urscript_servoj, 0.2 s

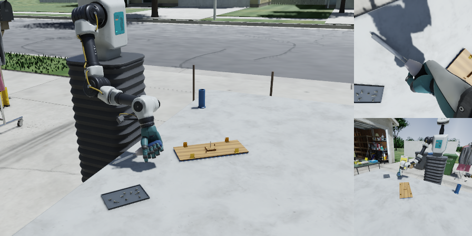R joints 14 17 74 4 -67 -120, 492 -464 50, 52 -69 -51, -12 53 -84, 0, tips 36 63 103, 20 35 71, 5 34 70, -9 31 65, -22 30 64. Torso joints 430. Base. Camera 1115 -1530 692, -40 84 -35, 90 43 -1
servoj([0.2521, 0.3052, 1.2868, 0.0704, -1.1721, -2.1009])
rq_move(255)
set_thumb([0.036, 0.063, 0.103])
set_index([0.020, 0.035, 0.071])
set_middle([0.005, 0.034, 0.070])
set_ring([-0.009, 0.031, 0.065])
set_little([-0.022, 0.030, 0.064])
set_torso([0.430])
set_base([0.000, 0.000, 0.0000])

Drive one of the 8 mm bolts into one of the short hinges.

servoj([0.2423, 0.3131, 1.3590, 0.0751, -1.2080, -2.0595])
set_thumb([0.035, 0.065, 0.102])
set_index([0.021, 0.045, 0.055])
set_middle([0.005, 0.044, 0.061])
set_ring([-0.010, 0.044, 0.054])
set_little([-0.022, 0.039, 0.046])
